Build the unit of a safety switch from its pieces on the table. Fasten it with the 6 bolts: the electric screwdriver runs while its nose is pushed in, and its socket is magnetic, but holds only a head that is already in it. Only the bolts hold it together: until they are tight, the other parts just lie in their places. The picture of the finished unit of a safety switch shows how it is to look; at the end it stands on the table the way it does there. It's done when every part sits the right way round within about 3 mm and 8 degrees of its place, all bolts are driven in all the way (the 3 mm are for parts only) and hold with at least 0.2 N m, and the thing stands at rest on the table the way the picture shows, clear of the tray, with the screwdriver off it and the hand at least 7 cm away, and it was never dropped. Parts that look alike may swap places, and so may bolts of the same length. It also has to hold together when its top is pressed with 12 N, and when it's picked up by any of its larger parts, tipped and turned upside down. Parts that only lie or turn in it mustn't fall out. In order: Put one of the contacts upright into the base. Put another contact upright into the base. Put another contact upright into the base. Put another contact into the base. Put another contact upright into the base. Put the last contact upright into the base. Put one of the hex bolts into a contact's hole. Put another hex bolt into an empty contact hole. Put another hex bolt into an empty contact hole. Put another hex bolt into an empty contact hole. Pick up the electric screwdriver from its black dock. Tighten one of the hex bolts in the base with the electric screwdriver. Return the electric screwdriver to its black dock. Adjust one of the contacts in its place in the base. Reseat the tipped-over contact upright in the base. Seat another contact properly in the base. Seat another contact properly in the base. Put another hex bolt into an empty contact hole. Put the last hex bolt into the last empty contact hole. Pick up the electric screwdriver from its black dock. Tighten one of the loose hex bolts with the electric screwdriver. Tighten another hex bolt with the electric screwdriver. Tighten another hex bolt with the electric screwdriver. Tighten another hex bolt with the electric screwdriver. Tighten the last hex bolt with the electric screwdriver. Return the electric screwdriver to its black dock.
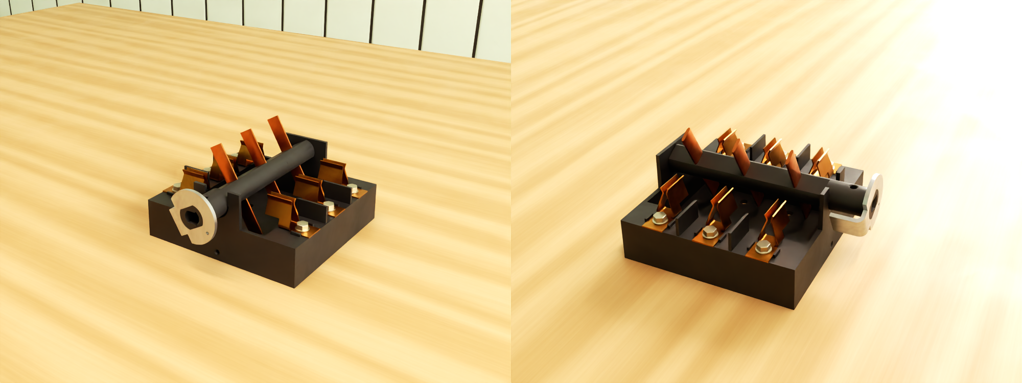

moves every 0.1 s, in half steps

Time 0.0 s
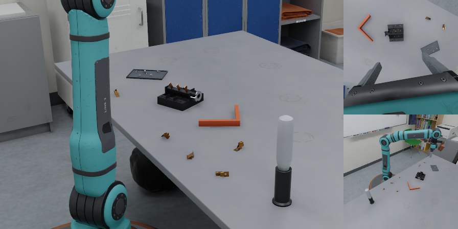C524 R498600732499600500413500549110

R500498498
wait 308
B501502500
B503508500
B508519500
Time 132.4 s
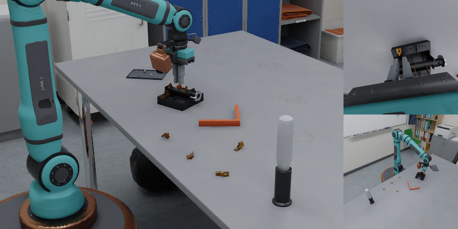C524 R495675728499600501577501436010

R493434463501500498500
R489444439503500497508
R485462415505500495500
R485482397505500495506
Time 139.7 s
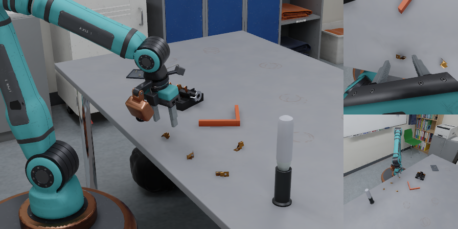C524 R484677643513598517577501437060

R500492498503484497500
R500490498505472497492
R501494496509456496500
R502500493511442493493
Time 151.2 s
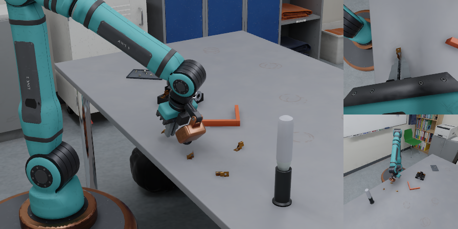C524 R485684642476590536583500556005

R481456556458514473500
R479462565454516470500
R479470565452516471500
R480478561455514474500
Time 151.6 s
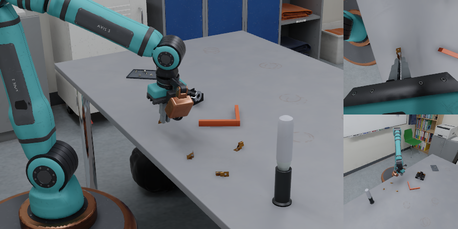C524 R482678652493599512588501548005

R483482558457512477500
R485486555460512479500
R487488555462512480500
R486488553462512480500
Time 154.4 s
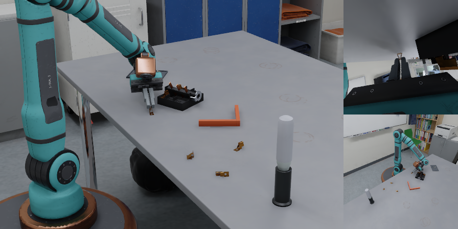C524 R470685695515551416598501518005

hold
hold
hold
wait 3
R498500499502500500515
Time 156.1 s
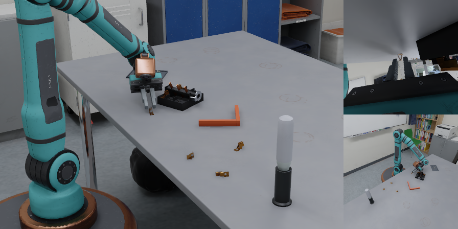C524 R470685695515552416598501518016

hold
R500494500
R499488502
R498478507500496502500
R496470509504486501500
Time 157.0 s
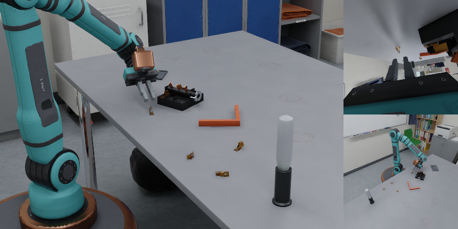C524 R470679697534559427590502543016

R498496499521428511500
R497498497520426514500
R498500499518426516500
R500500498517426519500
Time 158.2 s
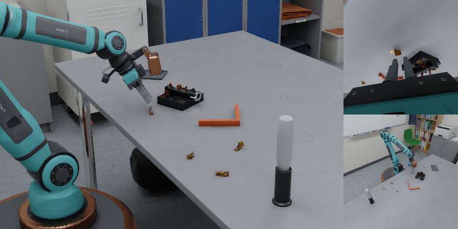C524 R469680697549587506487500599016

R502500500498440519500
R502500500495436520500
R502500500492432518500
R501500498488428519500
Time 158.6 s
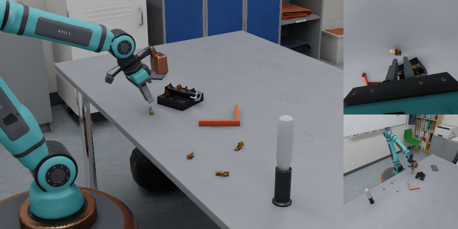C524 R469680697534592519451500587016

R501502496486426520500
R501502496484426518500
R501502496483426516500
R501502498481426515500
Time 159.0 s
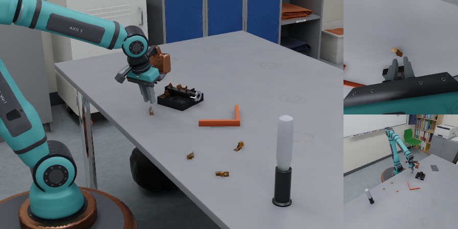C524 R470680696515597521418500558016

R501500498479426513500
R501502498478426512500
R501500498477426508500
R499502496477428506500
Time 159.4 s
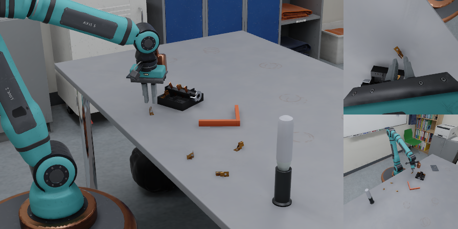C524 R470681696502599512401500517016

R499500496478434503500
R499500496482444500500
R500500498485460499500
R500500498492474500500
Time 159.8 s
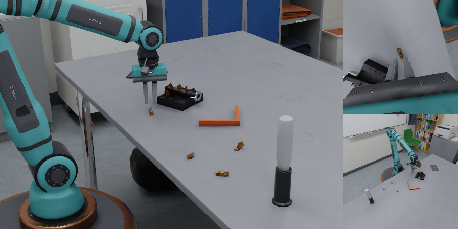C524 R470681695500600501401500485016

hold
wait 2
R500498498500500500500
hold
hold
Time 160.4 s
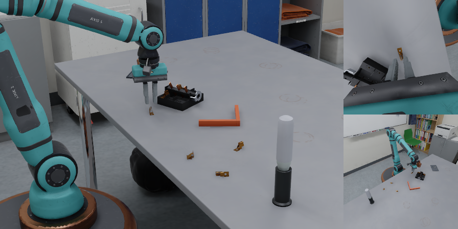C524 R470681695499600500402499481016

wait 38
R498500499
R498508499
R495516497500498498500
R495524497
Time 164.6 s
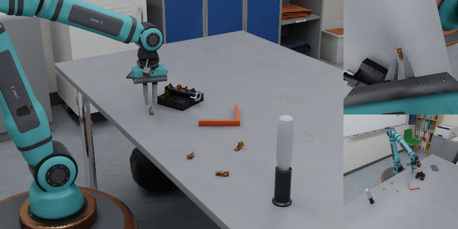C524 R470683695499600500402499481016

R496524499
R498518499
R500510498
hold
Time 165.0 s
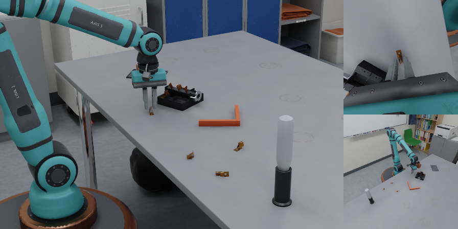C524 R469686695500600500402500481016

hold
R498498500
R498498500500500500497
hold
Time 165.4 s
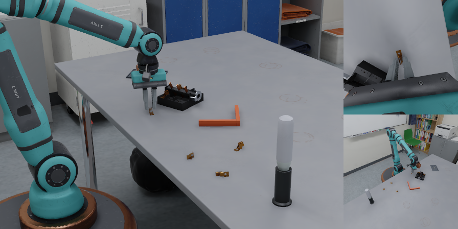C524 R469687695500600500402500481013

R500498498500500500497
hold
R500498498500500500497
hold
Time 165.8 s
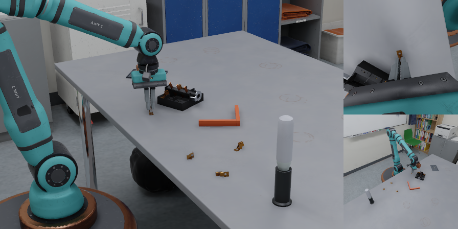C524 R469687695500600500402500481005

R498498499500500500497
hold
hold
R500498500502500500507
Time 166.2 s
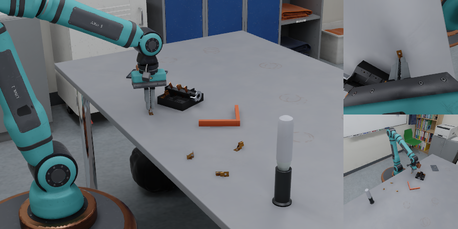C524 R469687695500600500402500481004

hold
hold
hold
hold
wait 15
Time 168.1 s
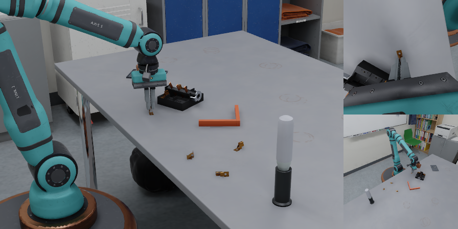C524 R469687695500600501402500481004

R500490498
R501480498500502500500
R506458501499510502500
R514440507499522504500
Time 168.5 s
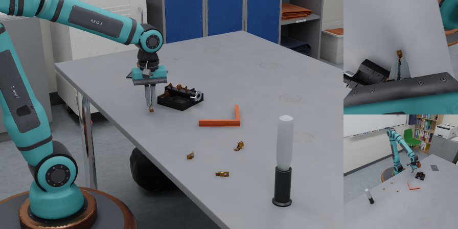C524 R470682696499600500401499484004

R526432514498538509500
R536434520501554512500
R545450524502566516500
R550468527502574516500
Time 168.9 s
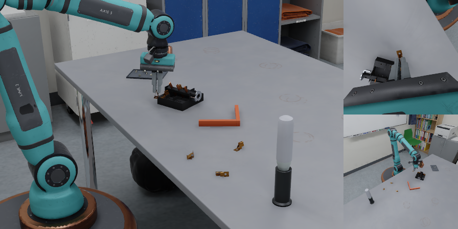C524 R475673699493600501401493510004

R551482531504576516500
R549494531506574515500
R543506531507564513500
R538516530506550509500
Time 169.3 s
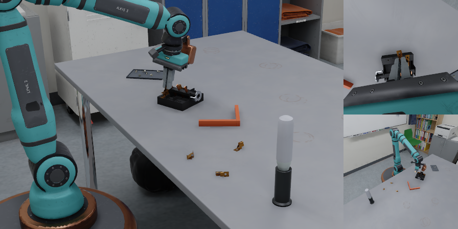C524 R485672705485598509418483554004

R529526528503532505500
R524532523502518501500
R517528519
R511520512
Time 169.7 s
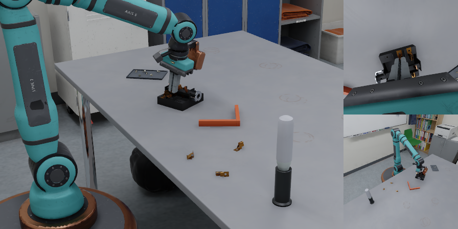C524 R489677709485598512425481563004

R506510507
R500504502
hold
hold
hold
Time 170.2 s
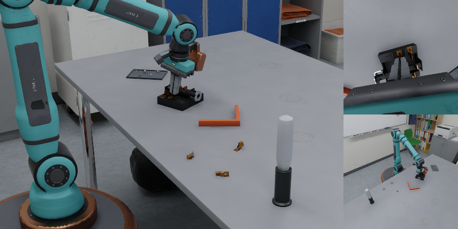C524 R490678710485598512425481563004

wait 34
R498500499
R498502499
hold
R498502500
R498502500
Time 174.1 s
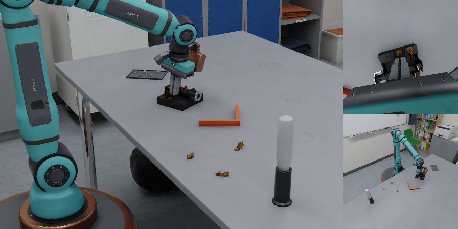C524 R490679709485598512425481563004

R498502499
R498502499
R500504498
R498498499
hold
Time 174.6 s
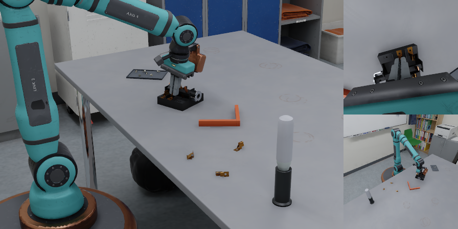C524 R490679709485598512425481563004

hold
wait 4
R500498498
R501498498
hold
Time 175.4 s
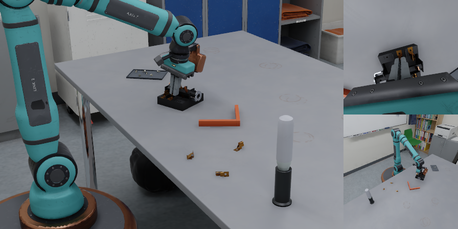C524 R490679709485598512425481563004

R501498498498500499500
R501500498494500493500
R500500498489500488500
R498500500487500482500
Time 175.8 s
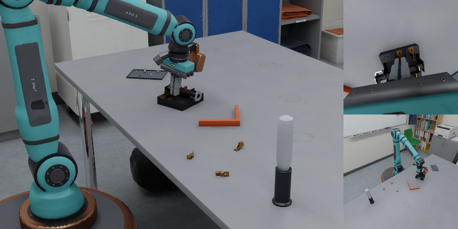C524 R490679709489599508424486564004

R498500500486498483500
R496500501488498484500
R496500501490500486500
R498500500493500489500
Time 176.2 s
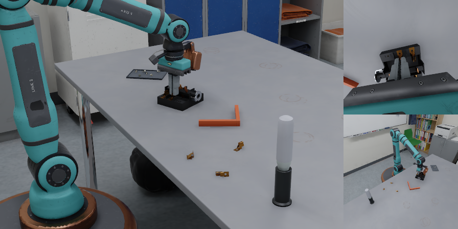C524 R490680709498600501423498564004

R498500500
hold
hold
hold
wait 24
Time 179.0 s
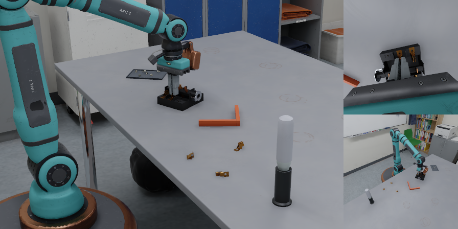C524 R490680710500600500423500564004

R498500499500500500514
R498498499500500500506
hold
hold
